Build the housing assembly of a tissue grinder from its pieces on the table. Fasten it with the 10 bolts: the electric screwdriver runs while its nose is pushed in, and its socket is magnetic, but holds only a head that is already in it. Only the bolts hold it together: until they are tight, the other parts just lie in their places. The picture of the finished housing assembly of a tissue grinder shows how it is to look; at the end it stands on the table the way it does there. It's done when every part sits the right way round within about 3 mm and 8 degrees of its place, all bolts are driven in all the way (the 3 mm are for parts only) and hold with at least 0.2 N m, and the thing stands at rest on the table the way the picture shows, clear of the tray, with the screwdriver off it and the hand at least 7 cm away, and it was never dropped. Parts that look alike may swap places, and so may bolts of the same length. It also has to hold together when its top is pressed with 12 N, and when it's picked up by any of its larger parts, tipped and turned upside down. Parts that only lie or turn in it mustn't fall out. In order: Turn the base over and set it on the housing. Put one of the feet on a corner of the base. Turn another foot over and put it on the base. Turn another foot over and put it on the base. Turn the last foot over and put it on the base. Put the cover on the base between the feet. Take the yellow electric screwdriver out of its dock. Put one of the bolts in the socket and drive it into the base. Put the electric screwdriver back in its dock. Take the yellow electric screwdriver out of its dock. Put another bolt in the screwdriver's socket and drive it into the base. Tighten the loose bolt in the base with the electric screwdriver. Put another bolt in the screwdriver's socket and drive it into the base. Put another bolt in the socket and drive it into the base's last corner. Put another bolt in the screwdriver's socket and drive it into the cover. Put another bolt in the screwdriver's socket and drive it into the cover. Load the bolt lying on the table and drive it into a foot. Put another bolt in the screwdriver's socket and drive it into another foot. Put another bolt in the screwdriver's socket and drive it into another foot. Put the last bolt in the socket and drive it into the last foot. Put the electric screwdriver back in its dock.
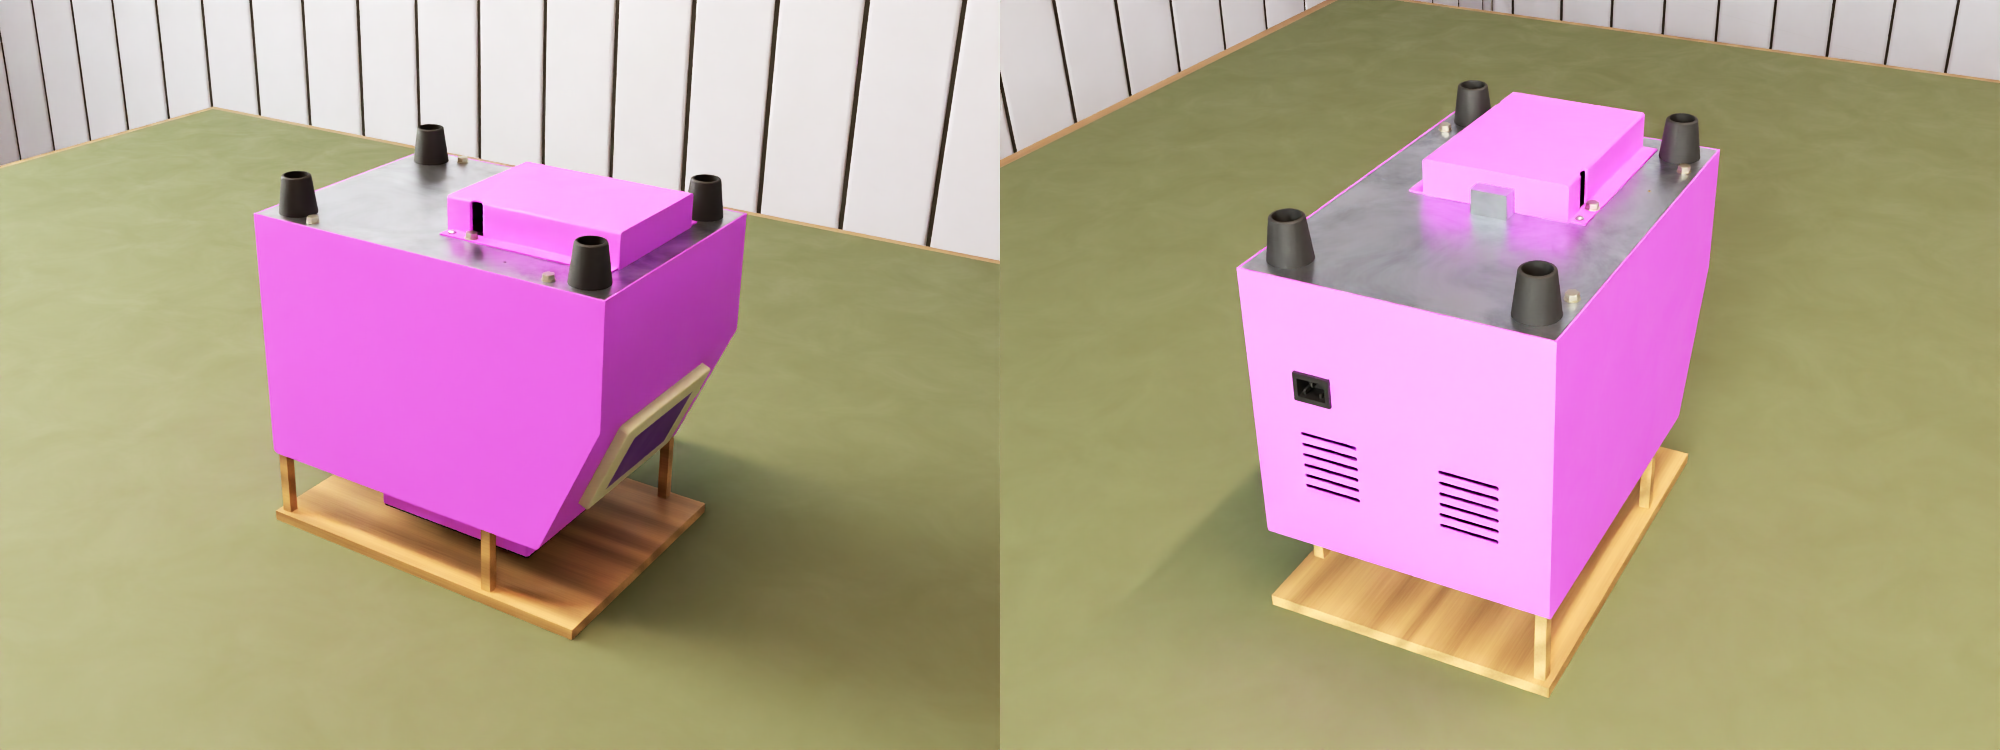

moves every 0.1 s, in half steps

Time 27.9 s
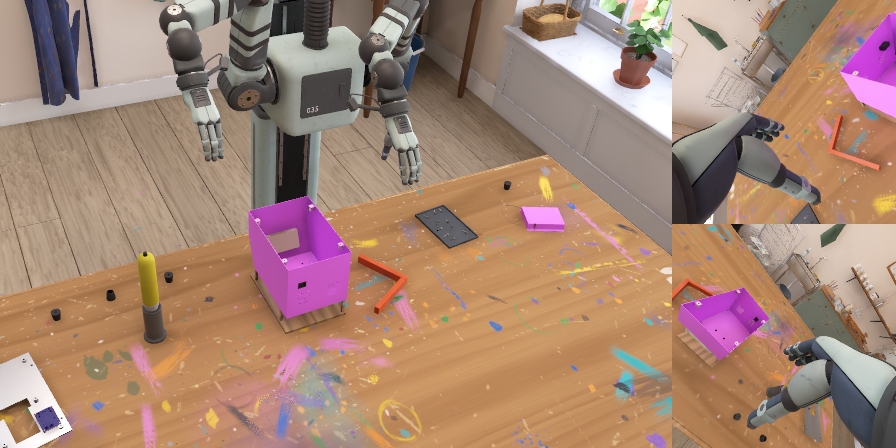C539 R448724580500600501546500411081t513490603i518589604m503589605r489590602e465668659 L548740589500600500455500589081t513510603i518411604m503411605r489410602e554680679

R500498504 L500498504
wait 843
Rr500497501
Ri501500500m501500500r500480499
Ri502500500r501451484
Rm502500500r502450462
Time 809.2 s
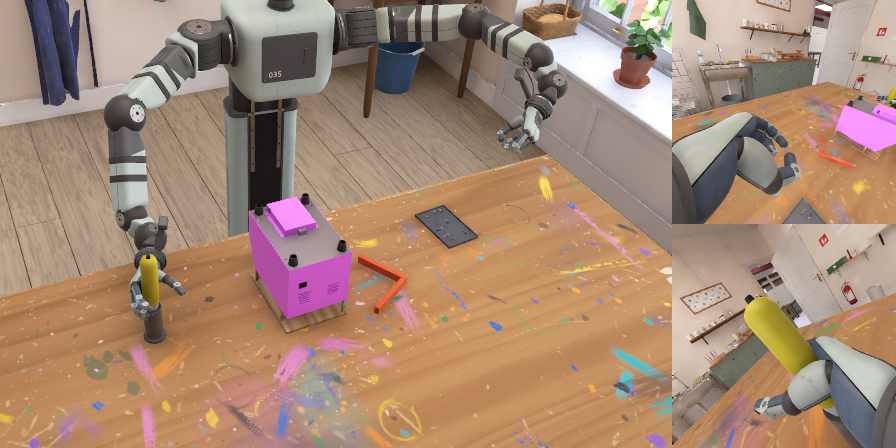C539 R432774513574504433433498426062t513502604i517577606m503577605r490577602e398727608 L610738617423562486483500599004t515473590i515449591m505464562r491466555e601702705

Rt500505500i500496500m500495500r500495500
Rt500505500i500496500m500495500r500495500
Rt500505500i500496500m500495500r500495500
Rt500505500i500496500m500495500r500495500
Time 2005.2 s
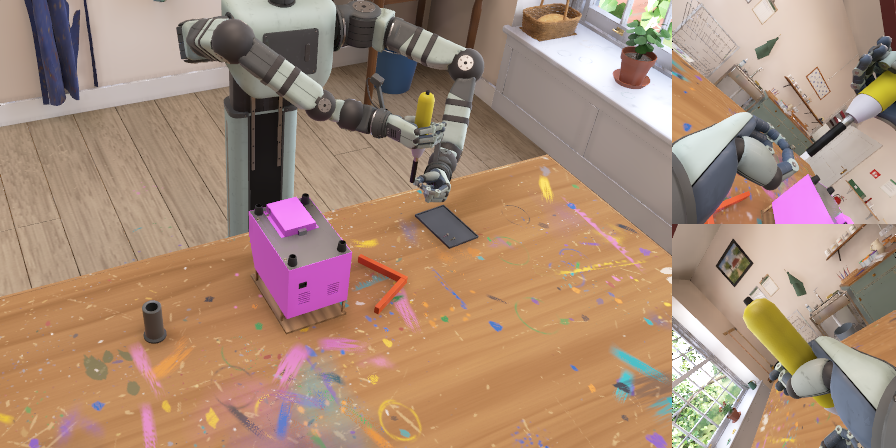C539 R569712589598496521521501402000t511547597i517538603m504532600r490536601e457681612 L562751588421479443442500581000t515466590i516456591m506462553r492464547e595722683

hold
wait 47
Lt500496498
hold
hold
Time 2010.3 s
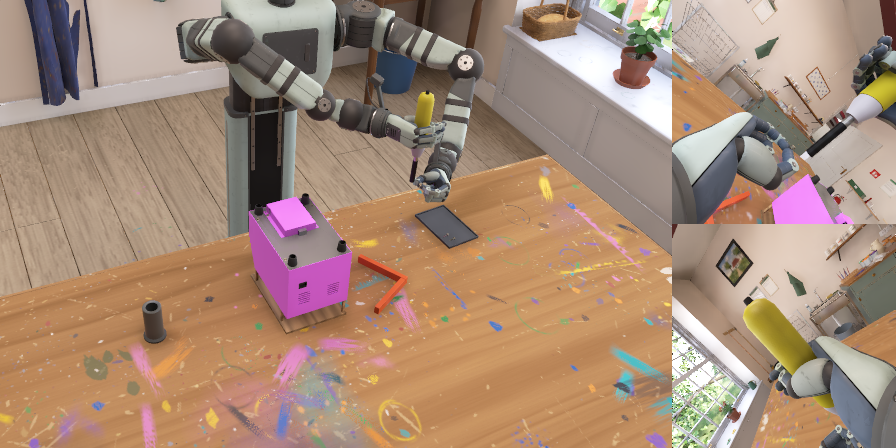C539 R569711589598496521521501402000t511547597i517538603m504532600r490536601e457681612 L562751588421478443442500581000t515466590i516456591m506462553r492464547e595722683

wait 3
R500498504
R506498503
R515498504
R519498506
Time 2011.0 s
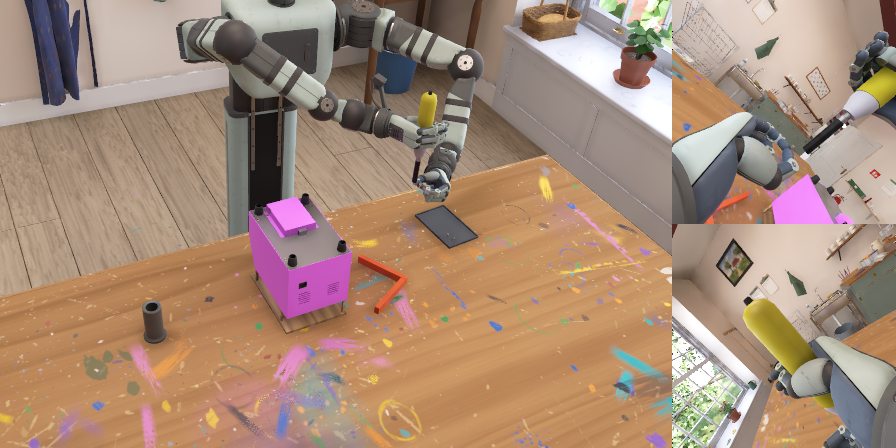C539 R571712590598496521521501402000t511547597i517538603m504532600r490536601e459682613 L562751588421479443442500581000t515466590i516456591m506462553r492464547e595722683

R517500506
R511500505
R502500502
L496496500
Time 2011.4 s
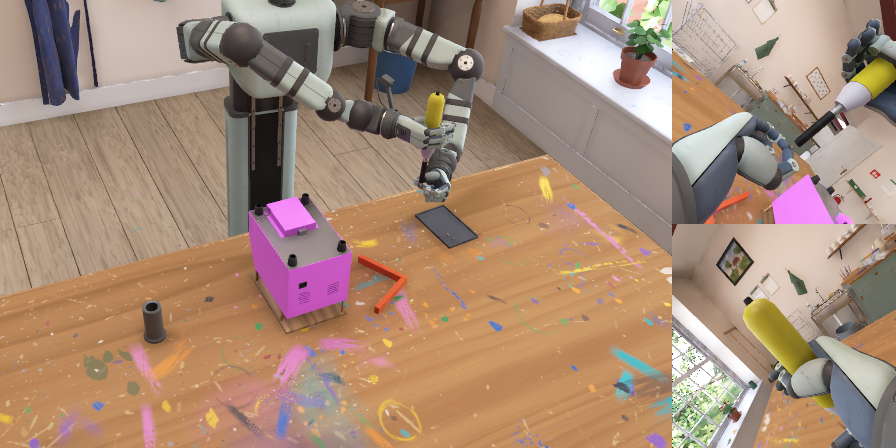C539 R575712590598496521521501402000t511547597i517538603m504532600r490536601e461683613 L562751588421478443442500581000t515466590i516456591m506462553r492464547e595722683

R496498502
hold
hold
hold
Re499510494
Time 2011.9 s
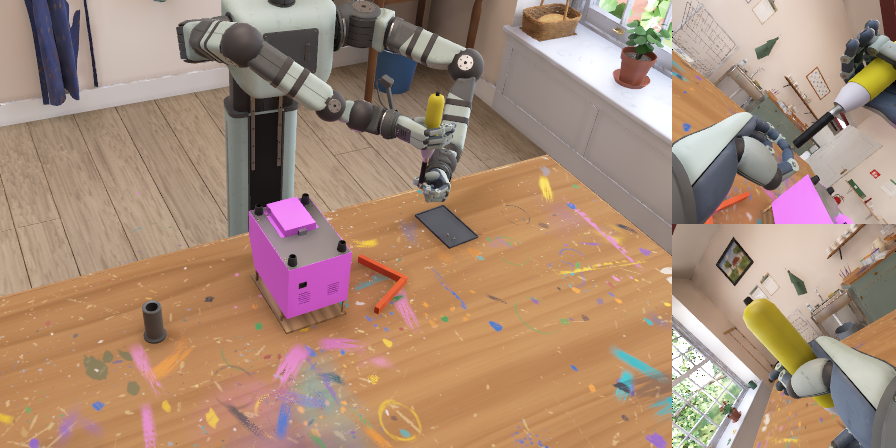C539 R575712590598496521521501402000t511547597i517538603m504532600r490536601e461683613 L562751587421478443442500581000t515466590i516456591m506462553r492464547e595722683

hold
L496498502
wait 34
R496498502
hold
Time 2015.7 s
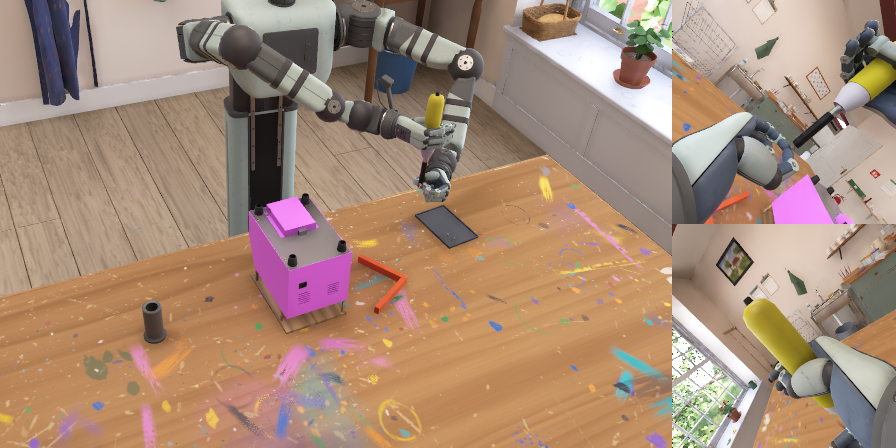C539 R575712590598496521521501402000t511547597i517538603m504532600r490536601e461684612 L562751587421478443442500581000t515466590i516456591m506462553r492464547e595722683

R496500502
hold
R496500500
hold
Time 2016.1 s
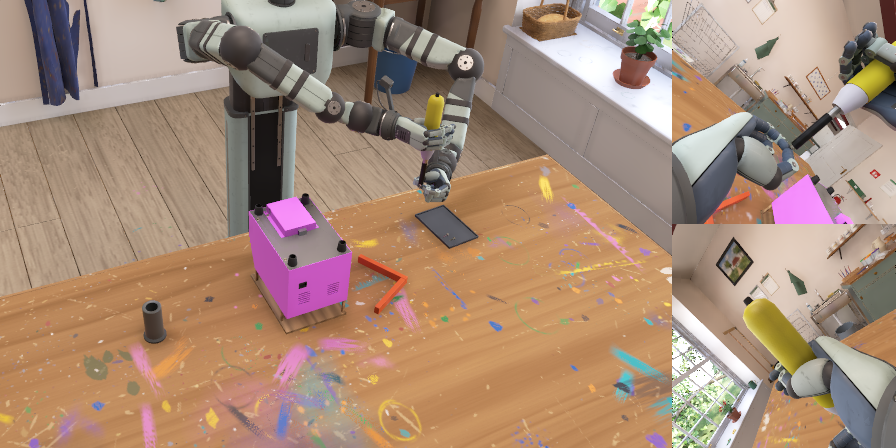C539 R575713590598496521521501402000t511547597i517538603m504532600r490536601e461684612 L562751587421479443442500581000t515466590i516456591m506462553r492464547e595722683

R496498502
R496498502
hold
R496498502
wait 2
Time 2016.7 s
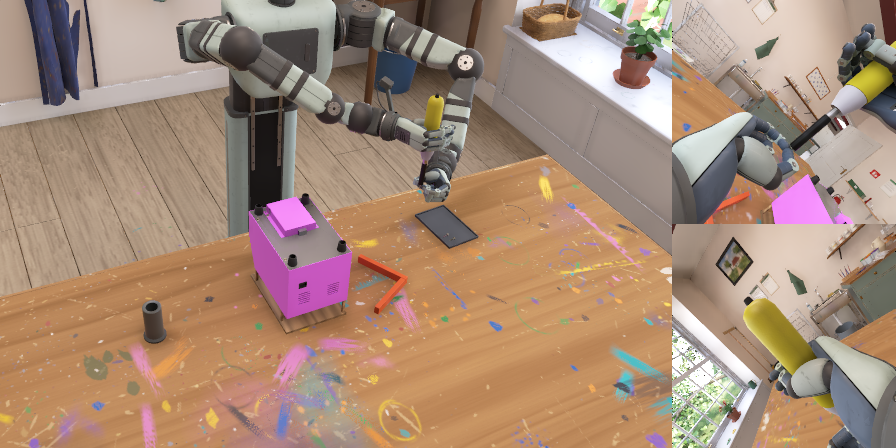C539 R575714590598496521521501402000t511547597i517538603m504532600r490536601e461685612 L562751587421478443442500581000t515466590i516456591m506462553r492464547e595722683

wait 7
R496498502
hold
hold
R496498502
hold
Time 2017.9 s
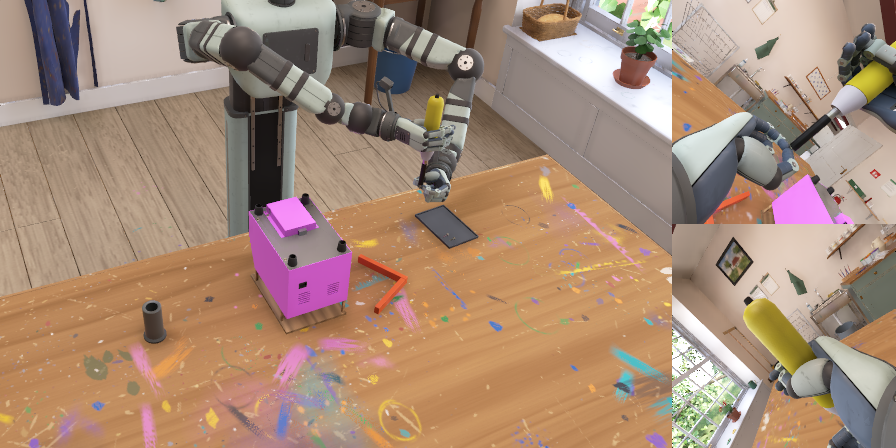C539 R575714590598496521521501402000t511547597i517538603m504532600r490536601e461685612 L562751587421479443442500581000t515466590i516456591m506462553r492464547e595722683

hold
R496496502
R496492500
R496490500
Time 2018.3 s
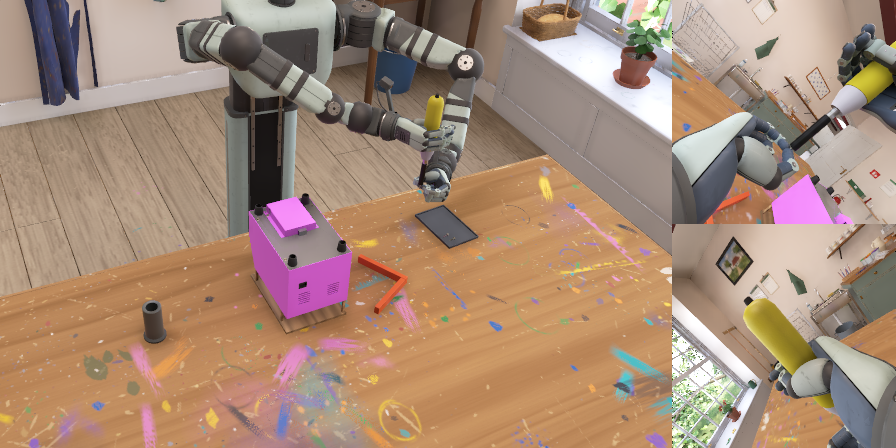C539 R575713590598496521521501402000t511547597i517538603m504532600r490536601e461684612 L562751587421478443442500581000t515466590i516456591m506462553r492464547e595722683

R496490502
R496490502
hold
hold
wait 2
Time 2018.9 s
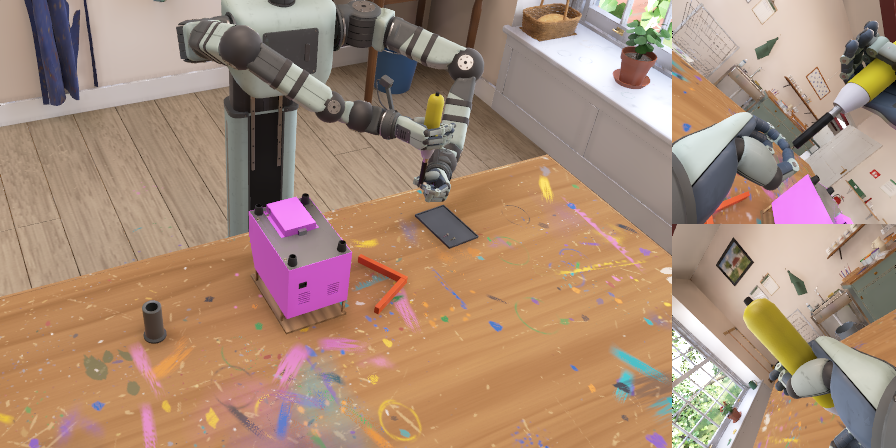C539 R575713590598496521521501402000t511547597i517538603m504532600r490536601e461684612 L562751587421479443442500581000t515467590i516456591m506462553r492464547e595722683

hold
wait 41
Li501505497
Lt500498500i500502499
Lt500501500i500499500
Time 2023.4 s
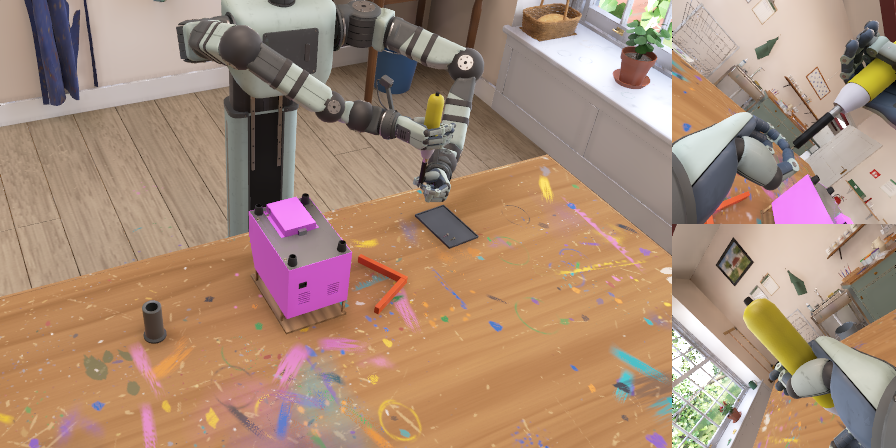C539 R575713590598496521521501402000t511547597i517538603m504532600r490536601e461684612 L562751587421479443442500581000t515467590i516455591m506462553r492464547e595722683

hold
Lt500502500i500499500
Li500498500
Lt500505500i499494500m500501504r500501504
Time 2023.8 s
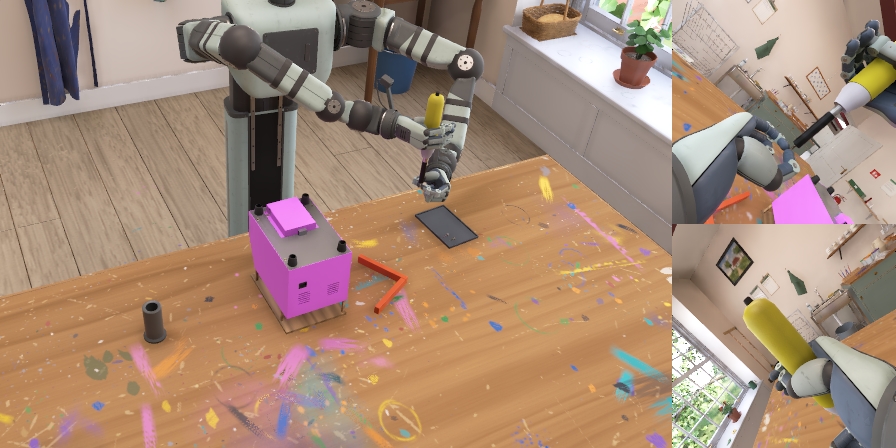C539 R575712590598496521521501402000t511547597i517538603m504532600r490536601e461684612 L562751587421479443442500581000t515468590i516454591m506462553r492464547e595722683

Lt499506500i499493500m500500505r500502505
Lm500500505r500502505
Lm500500505r500501504
Lr500500503
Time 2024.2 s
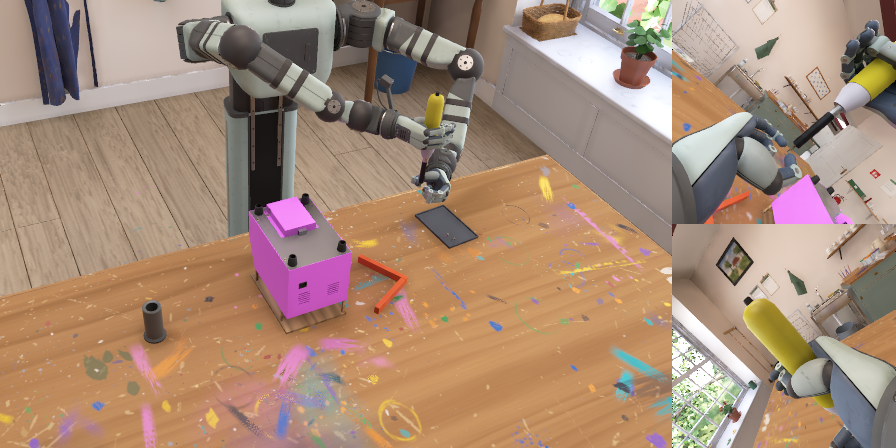C539 R575712590598496521521501402000t511547597i517538603m504532600r490536601e461684612 L562751587421479443442500581006t514474590i515447591m506463560r492467554e595722683

Lm500501503
hold
Lr500500501
L498498504
L507500509
L516504514
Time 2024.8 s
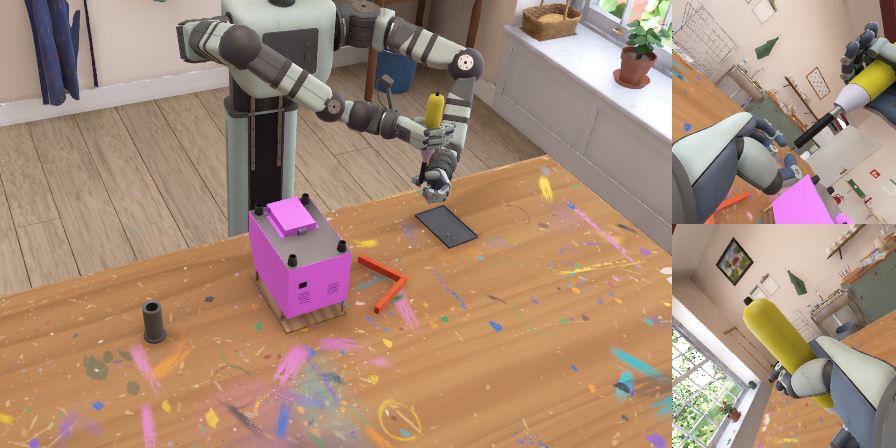C539 R574712590598496521521501402000t511547597i517538603m504532600r490536601e461684612 L563751588421478443442500581006t514474590i515447591m506464562r492466556e596722683

L516504516
L514502515
L507500509
hold
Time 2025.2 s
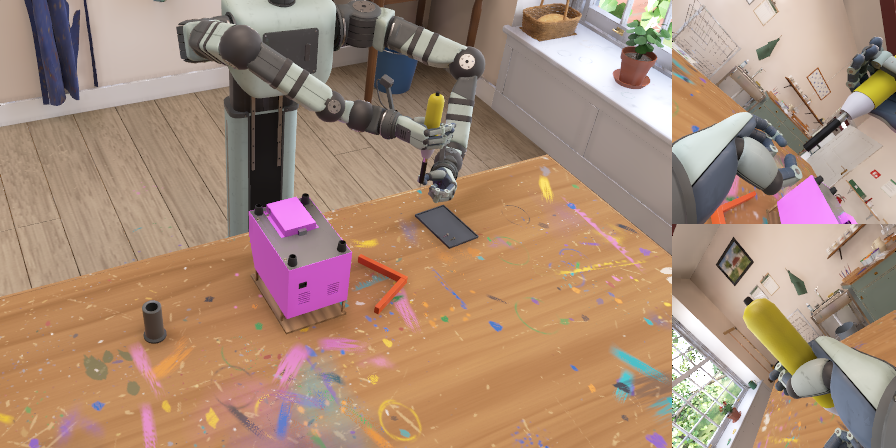C539 R575712590598496521521501402000t511547597i517538603m504532600r490536601e461684612 L566752591421479443442500581006t514474590i515447591m506464562r492466556e596722686

hold
hold
hold
hold
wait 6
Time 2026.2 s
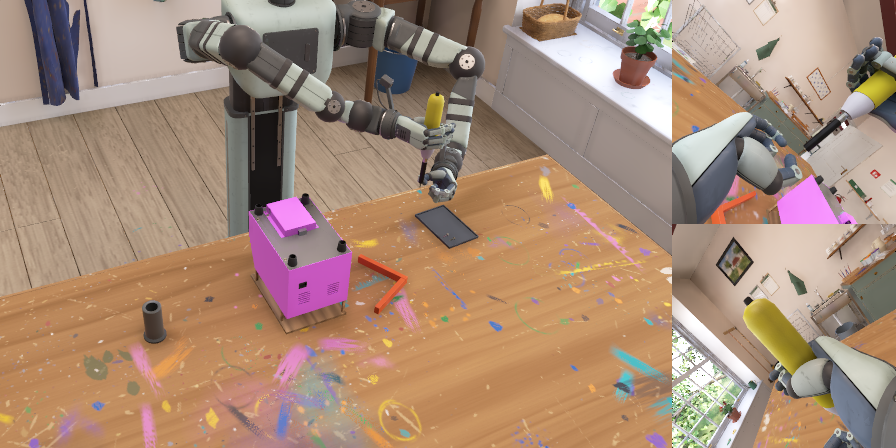C539 R575712590598496521521501402000t511547597i517538603m504532600r490536601e461684612 L566752591421478443442500581006t514474590i515447591m506464562r492466556e596722686

hold
hold
hold
hold
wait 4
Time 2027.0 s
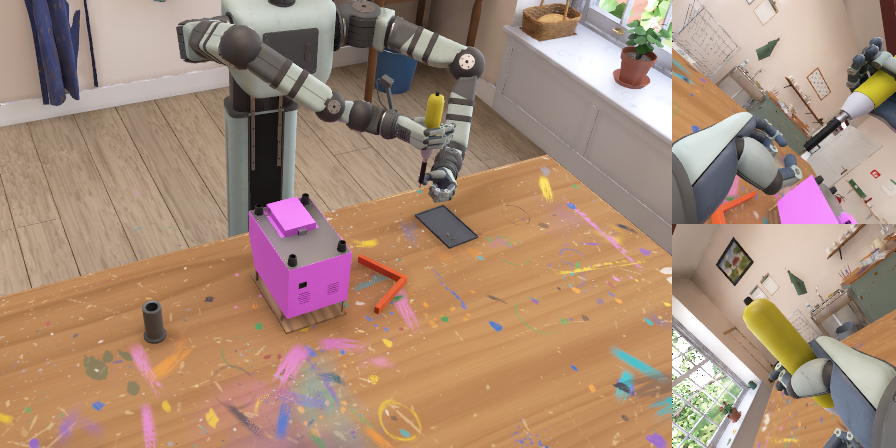C539 R575712590598496521521501402000t511547597i517538603m504532600r490536601e461684612 L566752591421479443442500581006t514474590i515447591m506464562r492466556e596722686

hold
hold
hold
hold
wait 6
